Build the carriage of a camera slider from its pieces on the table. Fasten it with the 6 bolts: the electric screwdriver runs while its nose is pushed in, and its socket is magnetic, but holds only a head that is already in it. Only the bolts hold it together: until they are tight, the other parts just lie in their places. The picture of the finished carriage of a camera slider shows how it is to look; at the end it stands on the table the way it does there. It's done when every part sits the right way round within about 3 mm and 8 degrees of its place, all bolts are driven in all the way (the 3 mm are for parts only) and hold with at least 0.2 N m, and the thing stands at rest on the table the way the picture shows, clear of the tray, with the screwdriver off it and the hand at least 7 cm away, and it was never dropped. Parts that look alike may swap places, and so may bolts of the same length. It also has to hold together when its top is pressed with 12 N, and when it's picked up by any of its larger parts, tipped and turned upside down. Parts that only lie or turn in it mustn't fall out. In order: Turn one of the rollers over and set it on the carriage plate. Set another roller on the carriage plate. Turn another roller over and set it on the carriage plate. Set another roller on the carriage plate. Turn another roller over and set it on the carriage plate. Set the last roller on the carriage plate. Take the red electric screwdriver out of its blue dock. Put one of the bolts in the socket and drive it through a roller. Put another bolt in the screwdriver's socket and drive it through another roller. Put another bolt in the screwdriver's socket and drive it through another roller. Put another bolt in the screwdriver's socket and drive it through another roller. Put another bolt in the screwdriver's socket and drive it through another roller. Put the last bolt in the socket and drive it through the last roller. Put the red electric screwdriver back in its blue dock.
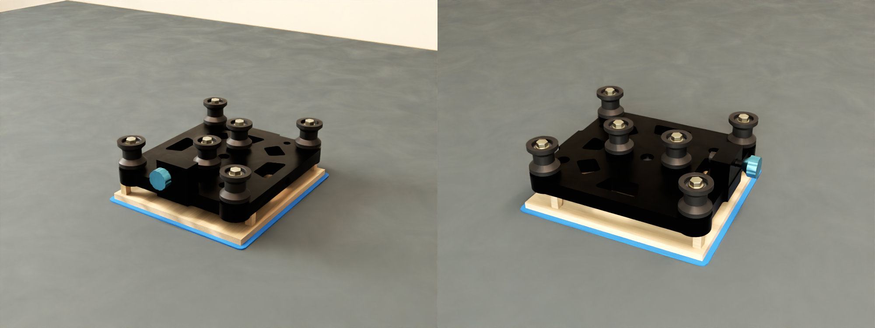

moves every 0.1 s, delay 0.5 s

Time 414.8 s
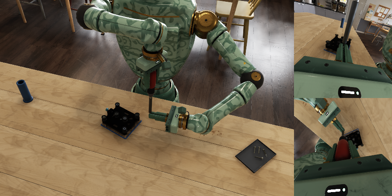C545 R508664427501600499429500430034e448617469 L505708428405510530530500595002e613675451

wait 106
L500499501500500500514
hold
hold
hold
R497498501 L502500500
R491498503 L509499497
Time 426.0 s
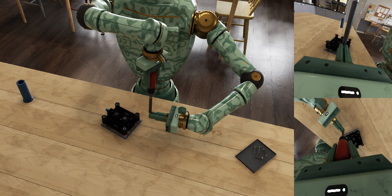C545 R508664427501600499428499430034e448617469 L505708428405510530530500595002e613675451

R484497507500497500500 L518499494502500498500
R479497512500491500500 L528500492507499493500
R477498516500486500500 L534501490512498488500
R477500518501483500500 L532503491516497484500e513476504
R478500518501482500500e473501507 L529504491519495482503
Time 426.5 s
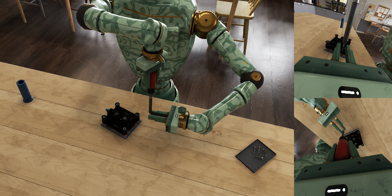C545 R508664428501600499428500430034e448617469 L505708428405510530530500595016e613675452

R479500517501481500500 L528503491520494481500
R480501516500481501500 L528504490520493481500
R481499516500482501500 L528503490519492481496
R480499517501482500500 L528504491518491481495
